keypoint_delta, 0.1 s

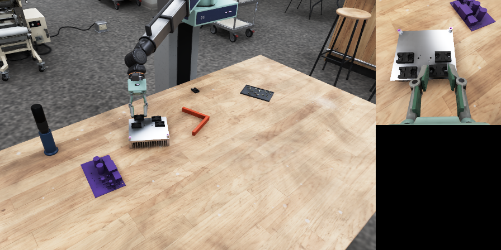R -167 654 916, 11 68 -72, -99 -1 -16, 37. Base. Camera 723, 3 61 79, 100 -4 0

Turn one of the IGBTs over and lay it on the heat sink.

R500508501487498497510498501
